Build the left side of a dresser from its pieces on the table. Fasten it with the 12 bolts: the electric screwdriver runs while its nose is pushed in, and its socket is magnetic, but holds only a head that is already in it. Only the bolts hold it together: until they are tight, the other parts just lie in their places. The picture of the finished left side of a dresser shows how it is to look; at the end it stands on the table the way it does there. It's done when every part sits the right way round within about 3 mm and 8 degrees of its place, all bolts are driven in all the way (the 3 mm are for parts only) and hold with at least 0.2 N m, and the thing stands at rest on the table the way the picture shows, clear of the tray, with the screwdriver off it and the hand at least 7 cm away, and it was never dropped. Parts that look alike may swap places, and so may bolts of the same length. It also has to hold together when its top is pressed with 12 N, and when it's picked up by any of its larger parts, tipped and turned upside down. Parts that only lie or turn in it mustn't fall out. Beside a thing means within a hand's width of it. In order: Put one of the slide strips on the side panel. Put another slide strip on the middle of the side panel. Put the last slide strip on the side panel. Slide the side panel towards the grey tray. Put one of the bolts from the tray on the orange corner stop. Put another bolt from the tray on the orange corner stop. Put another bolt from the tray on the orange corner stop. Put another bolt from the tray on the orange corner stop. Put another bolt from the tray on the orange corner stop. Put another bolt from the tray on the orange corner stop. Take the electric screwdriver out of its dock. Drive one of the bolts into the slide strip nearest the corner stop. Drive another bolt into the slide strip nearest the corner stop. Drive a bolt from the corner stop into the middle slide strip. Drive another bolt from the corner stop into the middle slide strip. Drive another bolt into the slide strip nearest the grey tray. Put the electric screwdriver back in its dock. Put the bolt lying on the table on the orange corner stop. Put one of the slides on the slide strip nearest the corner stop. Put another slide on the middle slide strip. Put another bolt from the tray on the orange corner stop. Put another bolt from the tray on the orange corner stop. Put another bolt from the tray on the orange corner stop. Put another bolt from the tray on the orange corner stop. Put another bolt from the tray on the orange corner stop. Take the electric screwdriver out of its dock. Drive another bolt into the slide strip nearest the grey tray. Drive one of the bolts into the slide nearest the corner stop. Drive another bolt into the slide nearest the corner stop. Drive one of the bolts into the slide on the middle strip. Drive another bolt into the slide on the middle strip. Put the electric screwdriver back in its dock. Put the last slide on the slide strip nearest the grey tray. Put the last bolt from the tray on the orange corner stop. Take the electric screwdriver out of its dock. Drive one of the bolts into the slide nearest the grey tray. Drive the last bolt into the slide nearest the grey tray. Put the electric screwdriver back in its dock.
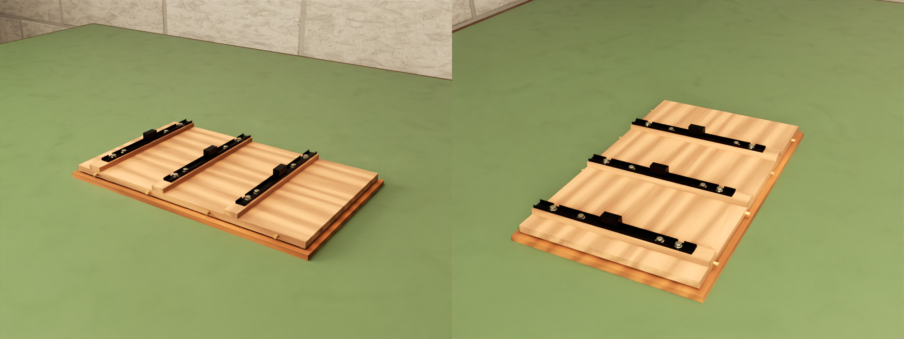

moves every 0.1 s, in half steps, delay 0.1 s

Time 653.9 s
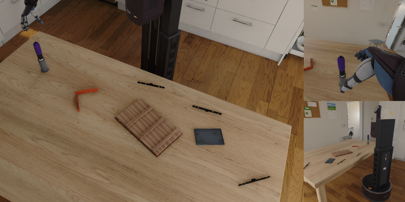C552 R350742564542578453443482420081t513489603i518589604m503590606r489590602l476588586e398696638

R504548498459530461500
R506550496457528465500
R506548494454528466500
R507546492454528470500
R504544494454528472500
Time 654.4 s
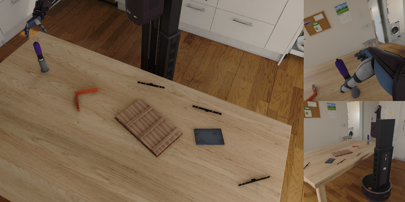C552 R351754562545537419418480446081t513489603i518589604m503590606r489590602l476588586e400712639

R504540494455526479500
R506536494457524483500
R507532492463520487500
R506528494469518490500
R504520494475514492500
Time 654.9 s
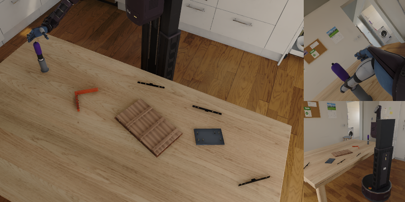C552 R351762561531500405407479470081t513489603i518589604m503590606r489590602l476588586e404729635

R504514496480510495500
R504508496488506497500
hold
hold
hold
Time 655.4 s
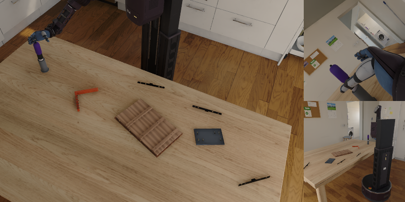C552 R351765560524488404404480479081t513489603i518589604m503590606r489590602l476588586e407736631

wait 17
R502498494
R508496479
R513492459
R516490441e494500477
R517490431
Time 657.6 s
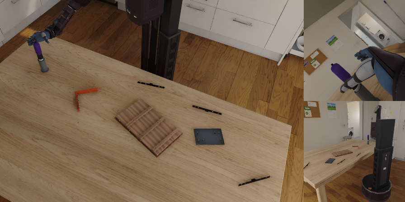C552 R352764557524488404405480479081t513489603i518589604m503590606r489590602l476588586e406736631

R518490425
R520488425498500502500
R519488429
R519492435
R516492443
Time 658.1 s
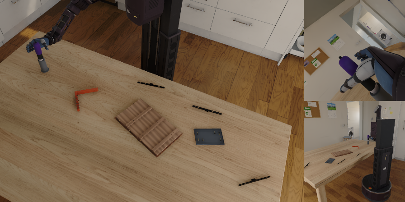C552 R356762538525487404405479479081t513489603i518589604m503590606r489590602l476588586e406738623

R516492453
R513494463
R510496473
R507498483
hold
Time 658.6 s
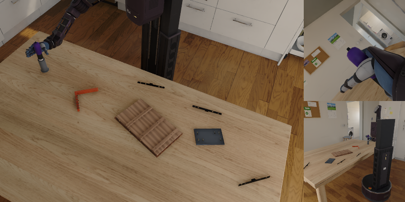C552 R359761528525487404405479479081t513489603i518589604m503590606r489590602l476588586e406739617

hold
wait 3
Rt500501500i500497501l500499501
Rt504512503i500476502m500490501r500496501
Rt511535502i500450487m501459488r500470499l501487505
Rt513553492i499447462m501447467r502445478l504458501
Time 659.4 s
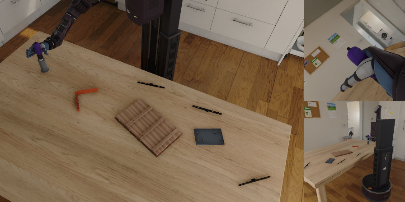C552 R359761528524487404405479479081t513491604i518583606m503588606r489589602l476587586e406739616

Rt510551484i499470449m501457450r502448455l506444478
Rt506533483i499492463m500481459r503470452l505458457
Rt503514488i500502482r501493469l501483461
Rt502511489i500503485m500500484r500500485l500500478
Rt500511489i501505482m501501484r500501484
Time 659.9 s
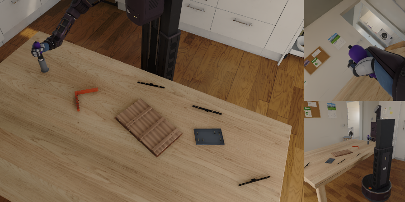C552 R359761527525486404405479479000t529547592i517532568m504533568r492530565l481529561e406739616

Rt500510491i501507482m501501483r500502483l500503483
Ri501508481m501502482r500502482l501503483
Rt500507494i501508481m500503481r500503481l501505482
R502488504t500508494i501508481r500504480l501506482
R504470504i501509482m500504480r500505479l501506481
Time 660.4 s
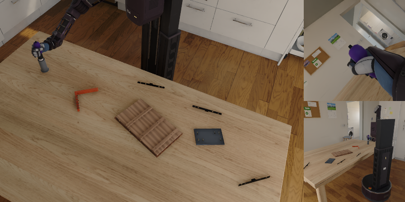C552 R359760527525486404405479479000t529550586i517531566m505533566r492529564l481529560e406740616

R504448504t500508495i501508481m500505479
R506426500502500500500t499509495r499506478l501506481e481464541
R504418496502500498500i500508480m500506479l501508479
R502420494t498510495i500508481m500506478r499508477
R500428496500500498500i500508479r500506477
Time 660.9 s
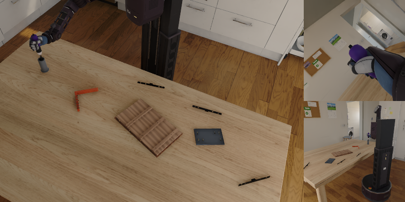C552 R359749528524486404404480479000t529552585i517531566m504532566r492528563l481527559e404734623

R500436498500500496500t498511495i500508480m500506477l501507479
R502446498i500508479
R502456500500498498500m500506478
R502472500t498512493i500508478m500506477r499507476
R502484500i500508479l501508478
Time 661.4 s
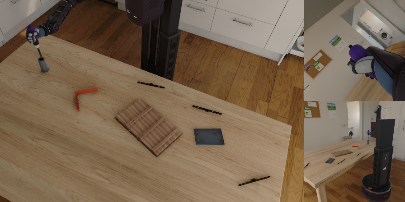C552 R359734527524485404404482478000t529552587i517530566m504531565r492527563l482526558e402729628

Ri500508478m500506476
hold
Rm500507477
Rl501510479
Ri500508477
hold
Rr499509477
Rt498512491
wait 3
Rl501510479
Rm501507477
Rt499511493
hold
Rt498511494m500507477
hold
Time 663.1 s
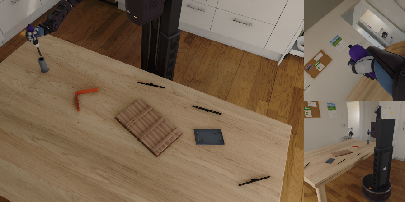C552 R359733527524485404404482478000t529551588i516530565m505530565r493525561l483524557e402728628

hold
hold
hold
hold
hold
hold
hold
hold
hold
Rl500509479
hold
hold
hold
hold
hold
Rm499507477
Rt498511493
hold
Rm500507477
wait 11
Rm501507477
hold
Rl500509480
Rr500509477
Rm500507477
hold
hold
hold
Rr499509477
hold
hold
hold
Rt498511494
hold
hold
Rr498509477
hold
hold
hold
hold
Rt498512492
hold
Rm499507477r499509477
B500505504
B500514511
Rm500507477l501510480 B500526521
B500538531
